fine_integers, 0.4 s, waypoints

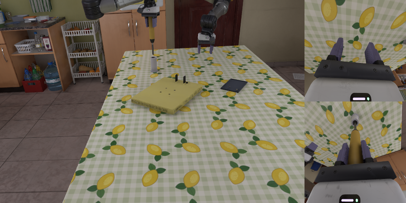R 361 -26 293, 0 0 -100, -65 -76 0, 31. L 501 261 129, -2 -6 -100, -36 -93 7, 60. Base. Camera 1802 -447 571, -85 23 -47, 29 95 -6
36108,-2639,29326,29482,-10840,4,3150,50065,26054,12931,30234,-5664,-141,5987,0,0,0

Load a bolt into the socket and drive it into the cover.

40117,-2239,31523,29965,-9385,11,0,51995,25351,9921,29868,5775,-847,2387,-2,1,0
